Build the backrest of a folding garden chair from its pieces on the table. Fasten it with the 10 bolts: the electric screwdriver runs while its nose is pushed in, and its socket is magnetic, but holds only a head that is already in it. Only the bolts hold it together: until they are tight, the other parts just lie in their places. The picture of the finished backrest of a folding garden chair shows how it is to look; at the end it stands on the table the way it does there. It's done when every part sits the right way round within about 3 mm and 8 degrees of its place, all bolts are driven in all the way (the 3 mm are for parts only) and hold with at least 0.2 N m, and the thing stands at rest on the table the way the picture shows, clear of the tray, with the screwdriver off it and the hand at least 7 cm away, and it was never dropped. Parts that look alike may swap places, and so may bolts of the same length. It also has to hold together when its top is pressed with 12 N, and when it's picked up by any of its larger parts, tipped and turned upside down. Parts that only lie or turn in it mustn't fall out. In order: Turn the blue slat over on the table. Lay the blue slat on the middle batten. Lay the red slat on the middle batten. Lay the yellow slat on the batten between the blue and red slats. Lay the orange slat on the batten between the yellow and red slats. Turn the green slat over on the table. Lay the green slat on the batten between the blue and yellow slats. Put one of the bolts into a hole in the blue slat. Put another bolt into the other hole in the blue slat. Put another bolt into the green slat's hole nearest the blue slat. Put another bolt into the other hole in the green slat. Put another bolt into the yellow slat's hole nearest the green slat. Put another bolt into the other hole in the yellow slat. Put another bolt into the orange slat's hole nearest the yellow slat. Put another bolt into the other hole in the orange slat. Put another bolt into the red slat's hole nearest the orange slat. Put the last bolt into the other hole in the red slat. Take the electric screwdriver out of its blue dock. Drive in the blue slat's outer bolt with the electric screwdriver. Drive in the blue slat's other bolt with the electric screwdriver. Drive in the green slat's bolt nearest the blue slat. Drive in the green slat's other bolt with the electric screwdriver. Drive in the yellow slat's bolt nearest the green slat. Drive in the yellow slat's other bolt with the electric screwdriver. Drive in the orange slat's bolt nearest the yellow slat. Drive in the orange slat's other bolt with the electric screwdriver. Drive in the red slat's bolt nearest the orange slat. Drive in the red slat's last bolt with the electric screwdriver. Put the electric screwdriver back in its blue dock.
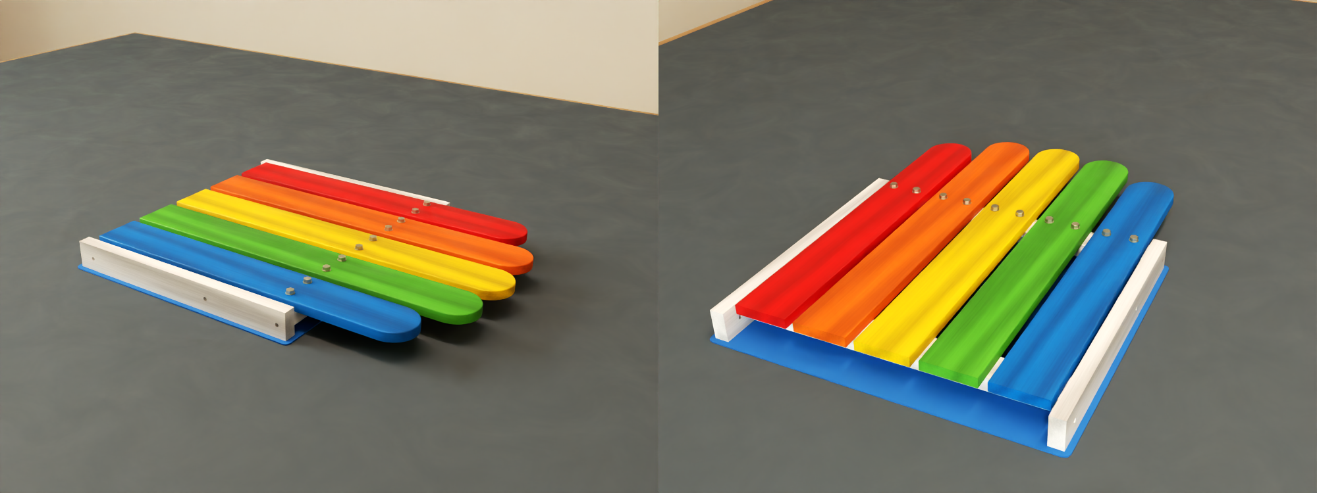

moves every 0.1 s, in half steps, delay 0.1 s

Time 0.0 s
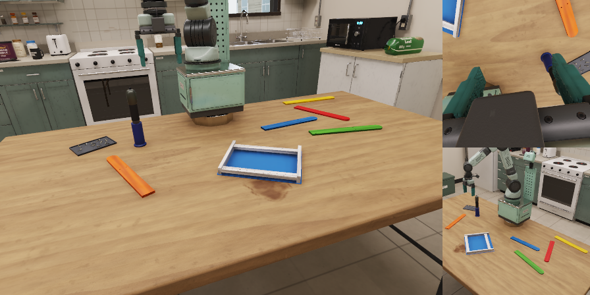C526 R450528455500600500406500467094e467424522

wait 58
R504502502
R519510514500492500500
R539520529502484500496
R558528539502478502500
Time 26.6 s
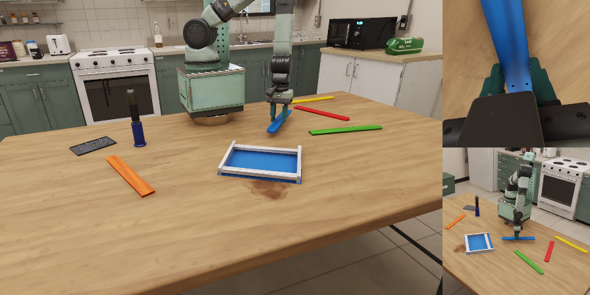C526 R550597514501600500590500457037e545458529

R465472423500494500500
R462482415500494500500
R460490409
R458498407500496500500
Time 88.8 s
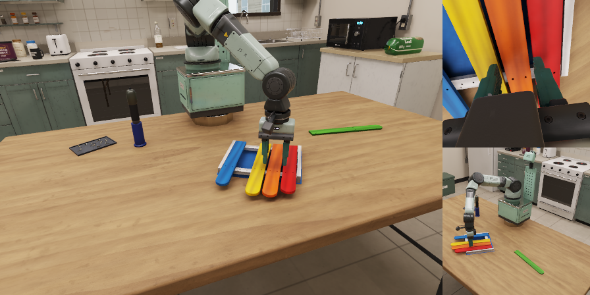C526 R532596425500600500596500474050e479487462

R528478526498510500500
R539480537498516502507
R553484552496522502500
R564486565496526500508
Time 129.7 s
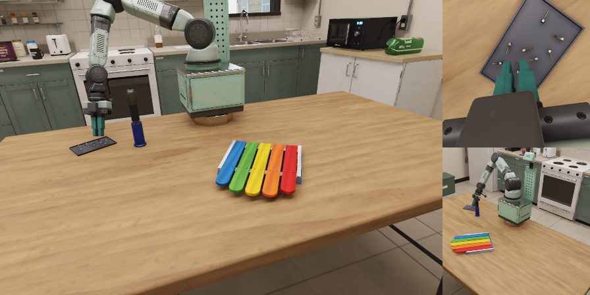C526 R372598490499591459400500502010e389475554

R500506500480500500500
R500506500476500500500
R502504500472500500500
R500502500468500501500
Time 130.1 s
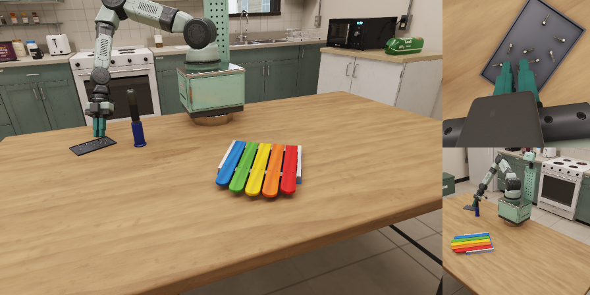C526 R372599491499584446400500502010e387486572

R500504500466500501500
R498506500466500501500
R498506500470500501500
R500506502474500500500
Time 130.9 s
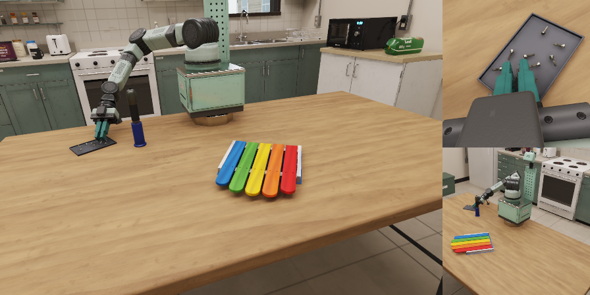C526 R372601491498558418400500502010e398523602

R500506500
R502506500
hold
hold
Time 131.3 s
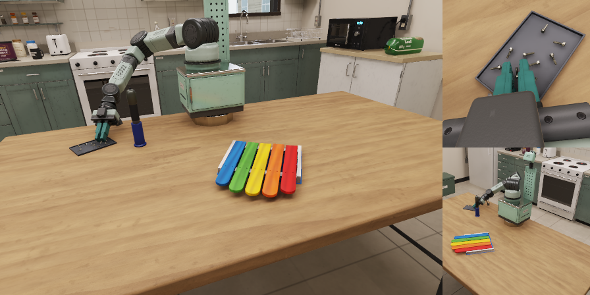C526 R372603491499558418400500502010e398524602

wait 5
R500500500500500500489
hold
hold
hold
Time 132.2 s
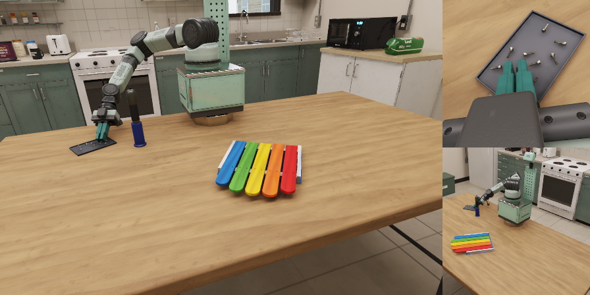C526 R372603491499558418400500502006e398524602

hold
R500494498
R503484494502500500500
R506474481508498499500
R507466465514496501500
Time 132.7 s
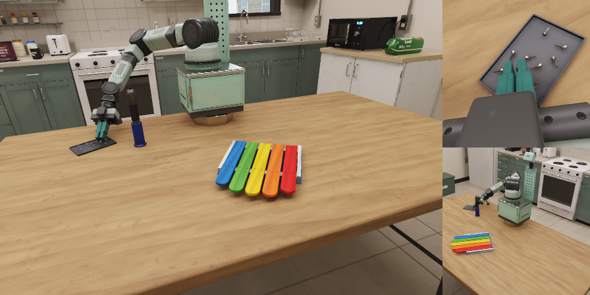C526 R372600489499560420400500502006e396518599

R514466449522494500500
R518468434530492499500
R524476426534492501500
R526484425536494503500
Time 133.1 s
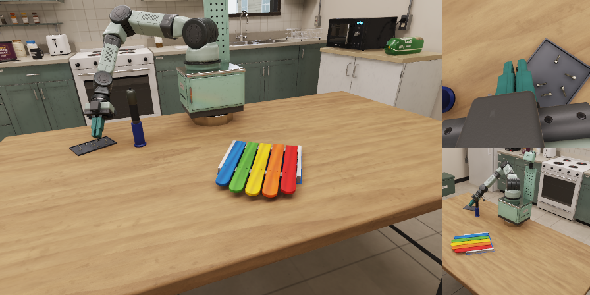C526 R377593475503575434400501496006e386490569

R530490425536494503500
R536494425536492503500
R542498428536492503500
R544500430537494505500
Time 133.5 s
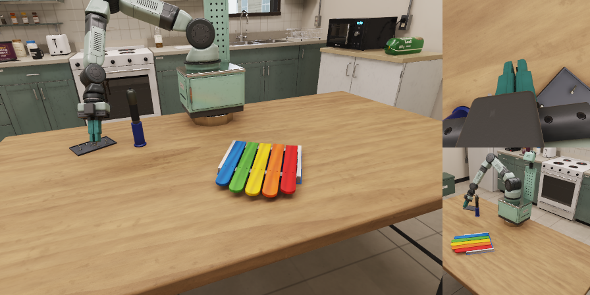C526 R385592457504592460400500490006e393471529

R544500432535494505500
R544496432535492505500
R549498435537492505500
R553500441537494505500
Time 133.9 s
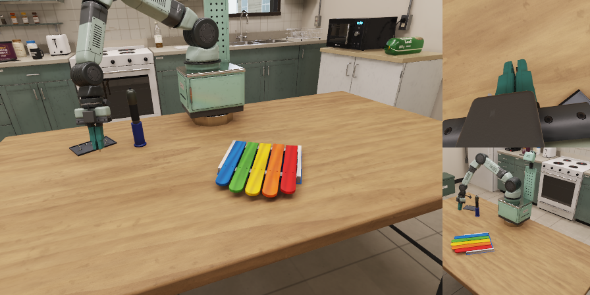C526 R394591444503598483401500486006e411468499

R559500445535496505500
R564500446535498507500
R564500450535500507500
R570500452535504505500
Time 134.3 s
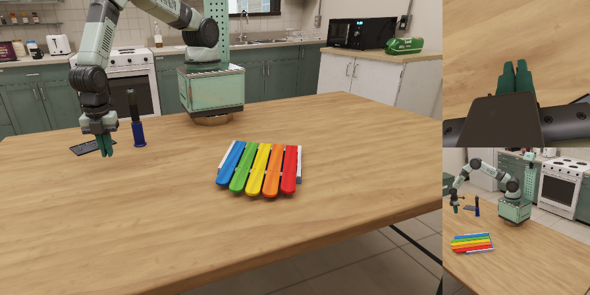C526 R408591432498600510401500484006e428474480

R573498457533508505500
R577496461528512504500
R583498465520514502500
R591502466514516501500
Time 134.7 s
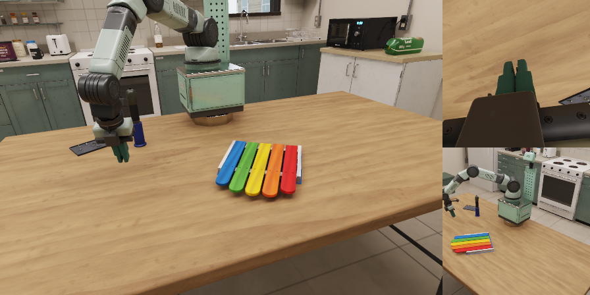C526 R425591423498595531400500493006e442484468

R592504470508516499500
R590504476502516500500
R597502481500516500500
R597502489500514500500
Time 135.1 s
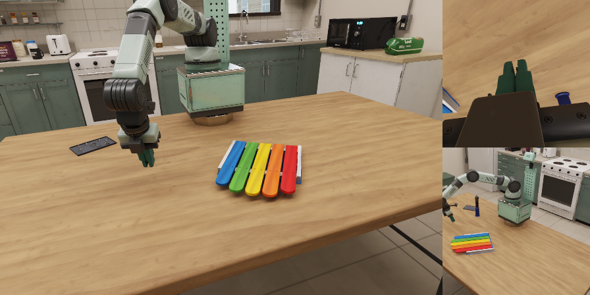C526 R449591418502594534400499507006e453488464

R598500497500514498500e536490495
R601500505500514498500
R601500511500514500500
R604502515500514500500
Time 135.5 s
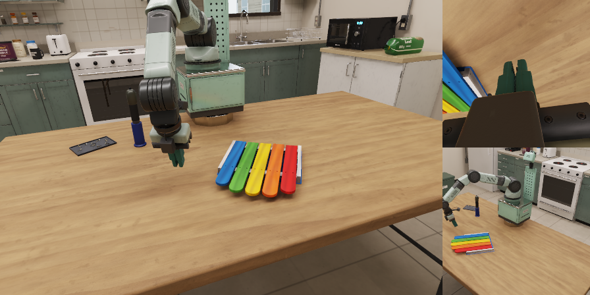C526 R468591419505594534401500516006e462485463

R600504519500512500500
R596506522500510500500
R580508519500508500500
R564512516500508498500
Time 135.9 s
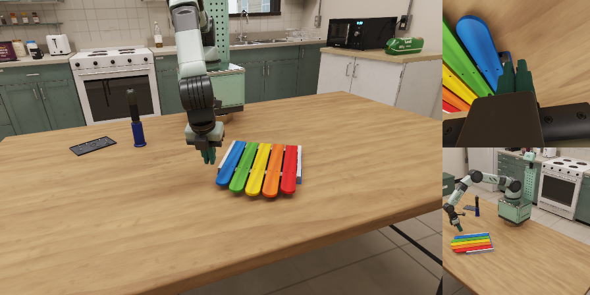C526 R489593423507594533403499524006e473483463

R537514511
R519516506
R506512501
R500506500
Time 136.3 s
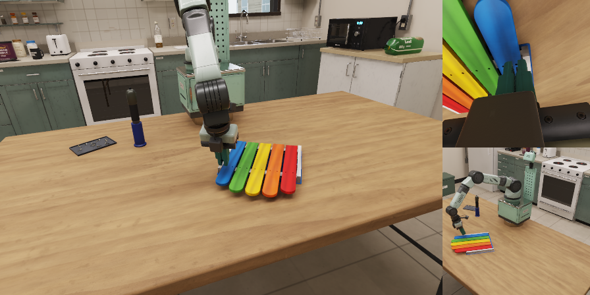C526 R494596425509594533403500526006e475484463

R498504498
hold
R500500500
hold
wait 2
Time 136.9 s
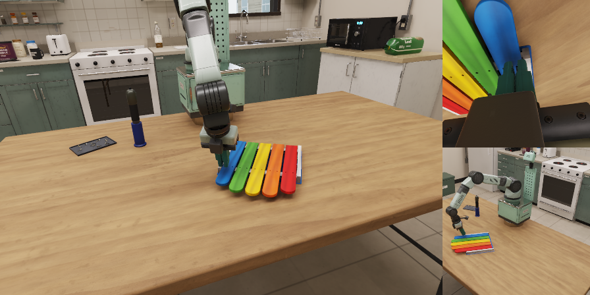C526 R494596425509594533403500526006e475484462

R500500502
R500502502
R500504504
R502504504
R502504502
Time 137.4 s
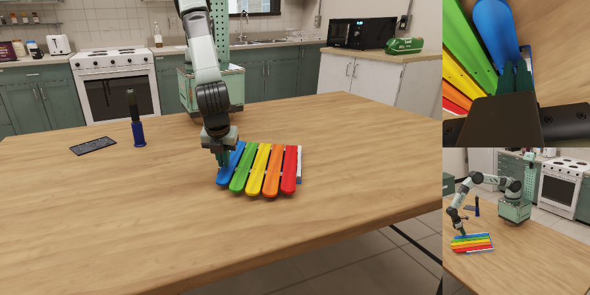C526 R494597425509594533403500526006e475484462

R502506502
hold
R500504500
R500506500
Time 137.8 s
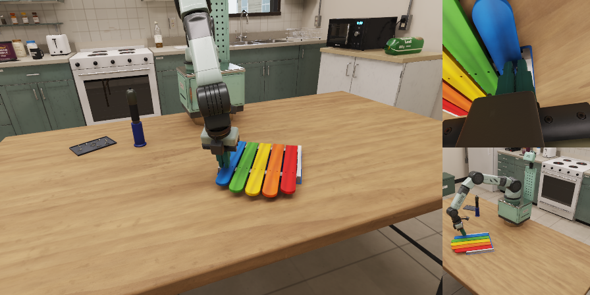C526 R495598426509594533403500526006e476485462

hold
R500500500
hold
hold
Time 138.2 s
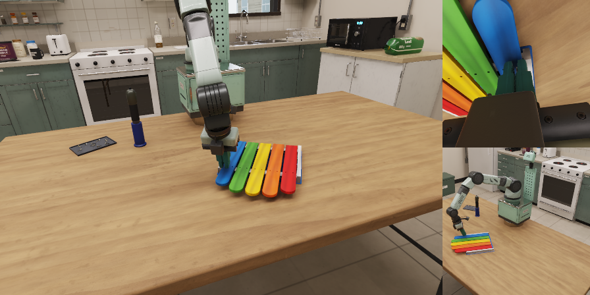C526 R495598426509594533403500526006e476485462

hold
hold
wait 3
R500500502
hold
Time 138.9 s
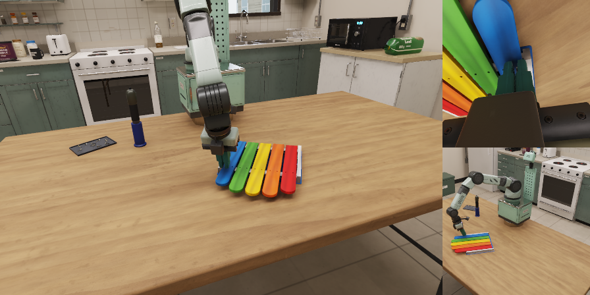C526 R495598426509594533403500526006e476485462

R500500500
hold
R500502500
hold
R500502500
R500504500
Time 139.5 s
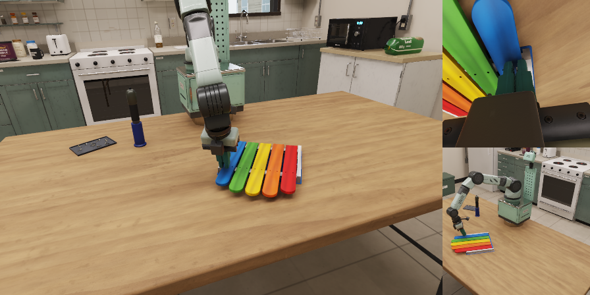C526 R495598426509594533403500526006e476485462

R500506500
hold
R500502500
hold
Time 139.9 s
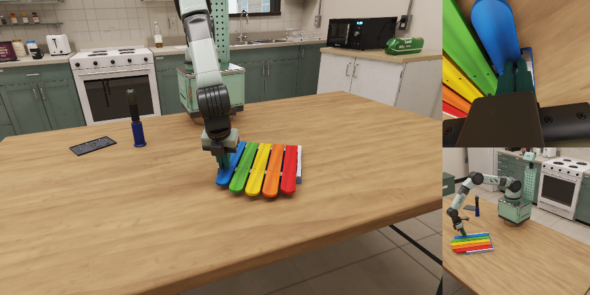C526 R495599426509594533403500526006e476485462

hold
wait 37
R500500500500500500514
R500500500500500500505
hold
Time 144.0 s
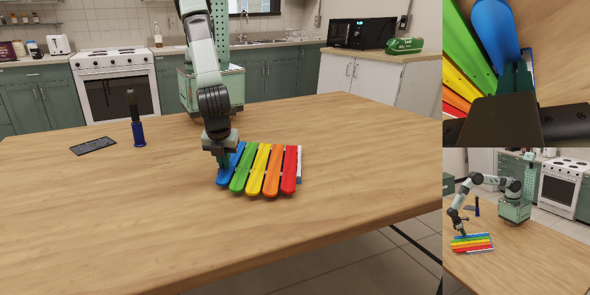C526 R495599426509594533403500526006e476485462

hold
R498494500
R492484499
R476478496
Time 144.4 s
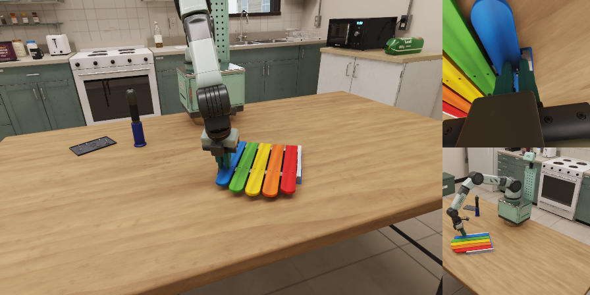C526 R494597426509594533403500526011e475484462

R455474494500498500500
R433474490500496500500
R417484487500496500500
R406492486500496500500
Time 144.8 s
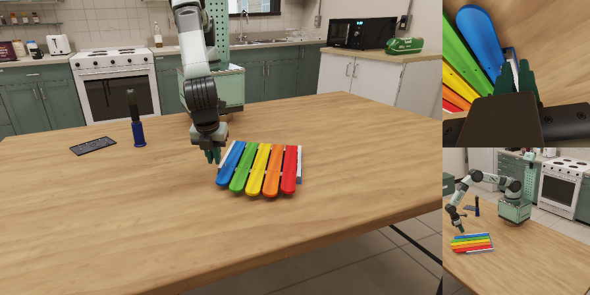C526 R483593424508594533403500524011e468481464

R400496487500494500500
R399498491500494500500
R398498499500496502500
R394498507500496502500
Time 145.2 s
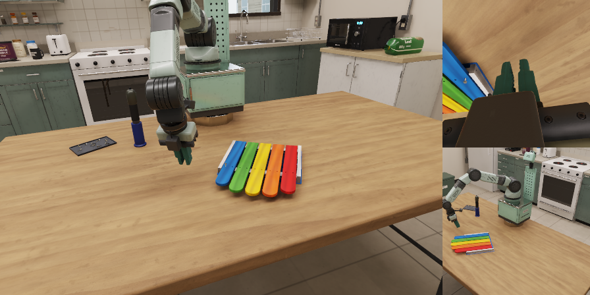C526 R461592422507594533402500520011e457483464

R395498511500494500500
R397500517498494500500
R401500521496494500500
R402498525492496503500
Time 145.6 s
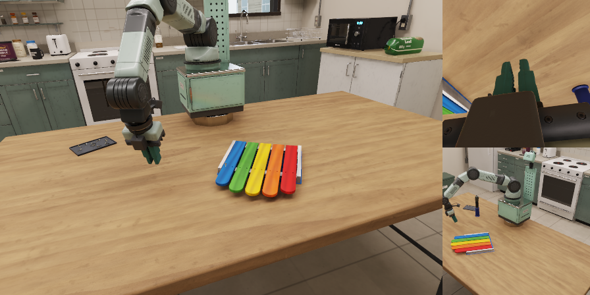C526 R438592425505594532401500516011e445483467

R400500529488498503500
R402500531482500504500
R406500532478504504500
R409500536476508504500
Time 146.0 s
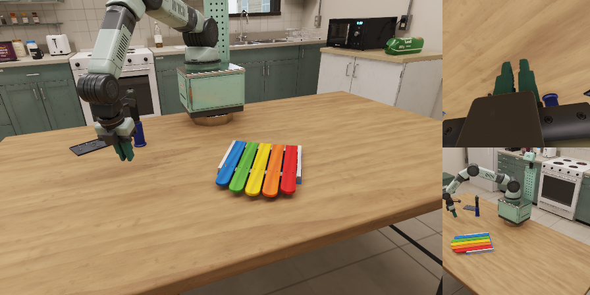C526 R413592432503598520401500516011e433477475

R415500540476512504500e440468551
R412498546474518506500
R412498548474520506500
R410498554475522508500
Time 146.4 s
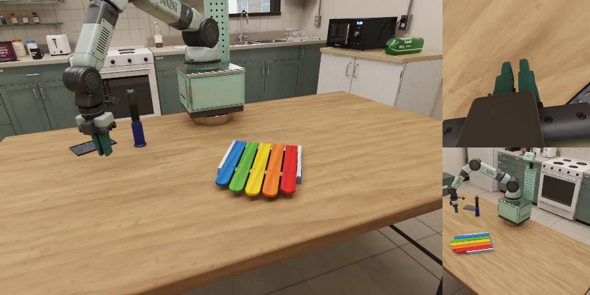C526 R397591440501600503404500526011e421470487

R419500559475522508500
R421502563477522510500
R423502565477520510500
R426504569477520510500
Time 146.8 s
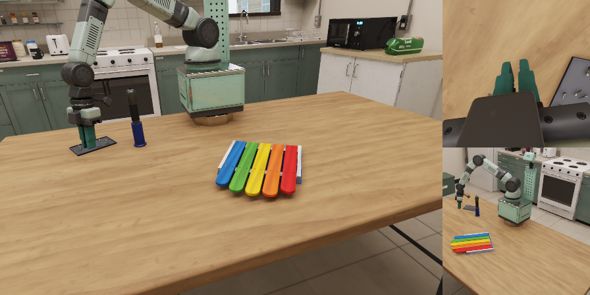C526 R378592454493599485409500542011e410466502

R430512568479520512500
R437520564481520512500
R449524557483518512500
R460522546487512509500
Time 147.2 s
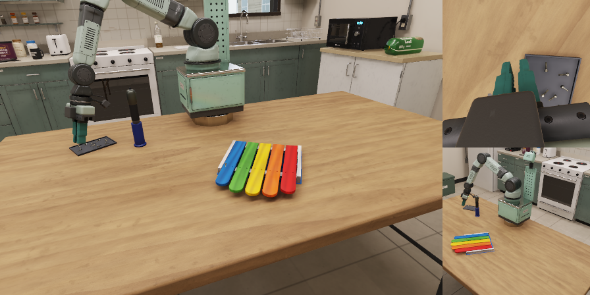C526 R363595468481594472417500555011e400468516

R475516530491508507500
R487510517
R495506507
hold
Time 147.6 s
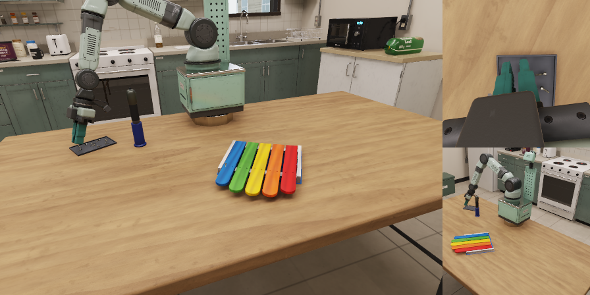C526 R358598474476591468420500559011e396471521

R500500500
hold
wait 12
R500500500496502502500
R500502500491502507500
